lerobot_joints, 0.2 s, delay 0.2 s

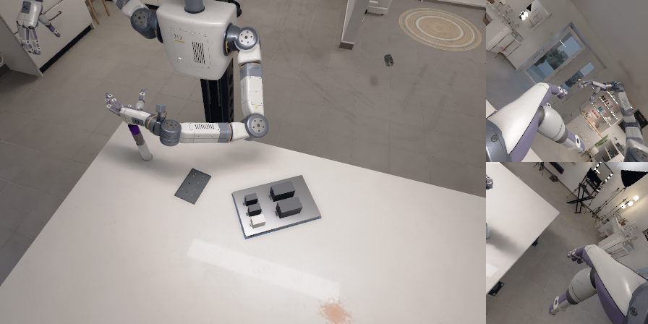R joints 52 126 -30 114 119 -67 4, 344 -492 1167, 0 1 -100, 100 0 0, 96, tips 15 -12 123, 21 106 124, 4 106 125, -13 107 122, -28 104 102. L joints 55 22 -57 93 143 -45 12, 447 -119 1101, -76 -65 9, -65 75 -13, 96, tips 15 12 123, 24 -105 125, 7 -106 125, -10 -40 66, -21 -39 60. Torso joints 645. Base. Camera 1042 489 1784, -54 -15 -83, -30 96 2
{"right_j1.pos": 51.7, "right_j2.pos": 126.0, "right_j3.pos": -30.4, "right_j4.pos": 114.3, "right_j5.pos": 119.0, "right_j6.pos": -66.7, "right_j7.pos": 3.9, "right_grip.pos": 100, "right_thumb_x.pos": 15.0, "right_thumb_y.pos": -11.9, "right_thumb_z.pos": 123.1, "right_index_x.pos": 21.1, "right_index_y.pos": 105.6, "right_index_z.pos": 124.2, "right_middle_x.pos": 4.0, "right_middle_y.pos": 106.2, "right_middle_z.pos": 125.3, "right_ring_x.pos": -12.5, "right_ring_y.pos": 106.7, "right_ring_z.pos": 121.6, "right_little_x.pos": -28.2, "right_little_y.pos": 104.4, "right_little_z.pos": 102.2, "left_j1.pos": 55.5, "left_j2.pos": 21.6, "left_j3.pos": -57.3, "left_j4.pos": 92.6, "left_j5.pos": 142.9, "left_j6.pos": -45.2, "left_j7.pos": 12.3, "left_grip.pos": 100, "left_thumb_x.pos": 14.7, "left_thumb_y.pos": 12.1, "left_thumb_z.pos": 123.0, "left_index_x.pos": 24.1, "left_index_y.pos": -104.6, "left_index_z.pos": 124.7, "left_middle_x.pos": 6.8, "left_middle_y.pos": -105.7, "left_middle_z.pos": 125.3, "left_ring_x.pos": -9.8, "left_ring_y.pos": -39.9, "left_ring_z.pos": 66.1, "left_little_x.pos": -20.8, "left_little_y.pos": -38.6, "left_little_z.pos": 59.9, "t1.pos": 645.2, "forward.pos": 0.0, "left.pos": 0.0, "turn_left.pos": 0.0}

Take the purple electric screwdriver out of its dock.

{"right_j1.pos": 51.6, "right_j2.pos": 126.1, "right_j3.pos": -29.9, "right_j4.pos": 114.7, "right_j5.pos": 119.0, "right_j6.pos": -66.8, "right_j7.pos": 4.3, "right_grip.pos": 100, "right_thumb_x.pos": 14.9, "right_thumb_y.pos": -11.9, "right_thumb_z.pos": 123.1, "right_index_x.pos": 21.1, "right_index_y.pos": 105.6, "right_index_z.pos": 124.3, "right_middle_x.pos": 3.9, "right_middle_y.pos": 106.2, "right_middle_z.pos": 125.3, "right_ring_x.pos": -12.6, "right_ring_y.pos": 106.7, "right_ring_z.pos": 121.6, "right_little_x.pos": -28.2, "right_little_y.pos": 104.3, "right_little_z.pos": 102.2, "left_j1.pos": 55.3, "left_j2.pos": 21.9, "left_j3.pos": -57.0, "left_j4.pos": 92.8, "left_j5.pos": 143.1, "left_j6.pos": -45.3, "left_j7.pos": 12.2, "left_grip.pos": 99, "left_thumb_x.pos": 14.7, "left_thumb_y.pos": 12.5, "left_thumb_z.pos": 122.4, "left_index_x.pos": 24.2, "left_index_y.pos": -106.3, "left_index_z.pos": 124.5, "left_middle_x.pos": 6.8, "left_middle_y.pos": -105.9, "left_middle_z.pos": 125.3, "left_ring_x.pos": -9.9, "left_ring_y.pos": -40.0, "left_ring_z.pos": 66.1, "left_little_x.pos": -20.6, "left_little_y.pos": -38.6, "left_little_z.pos": 59.9, "t1.pos": 645.2, "forward.pos": 1.0, "left.pos": -27.0, "turn_left.pos": 0.0}
